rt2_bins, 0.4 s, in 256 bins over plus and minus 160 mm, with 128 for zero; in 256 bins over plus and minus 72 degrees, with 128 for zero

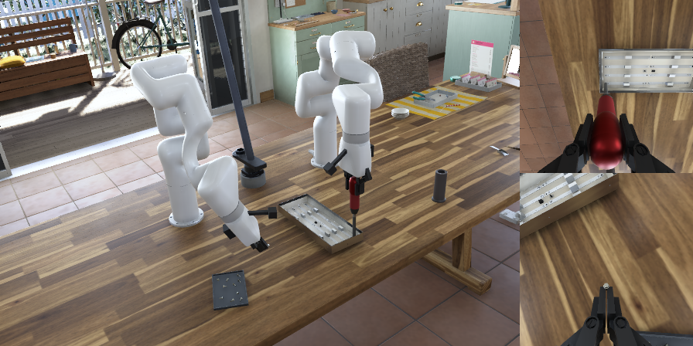R 449 -261 69, 10 46 -88, 88 -46 -14, 2. L 554 26 210, -2 0 -100, -100 7 2, 35. Camera 1476 -857 920, -76 46 -46, 55 83 -8

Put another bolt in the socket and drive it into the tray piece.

0 118 175 122 146 107 143 255 129 130 128 128 128 128 255
